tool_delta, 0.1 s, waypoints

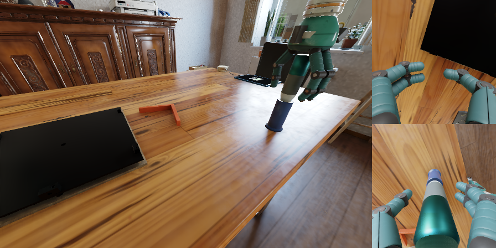R 274 110 347, 0 100 0, 21 0 -98, 84, tips 0 -51 146, 12 50 147, -12 49 147. L -493 124 258, 0 100 0, 76 0 -65, 32, tips 0 25 129, 12 -24 130, -12 -24 130. Base. Camera 997, 0 54 84, 100 0 0

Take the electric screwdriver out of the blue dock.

R502501509501500501501t500500500i500501500m500500500 L500500500500500500501t500500502i500500500m500500500
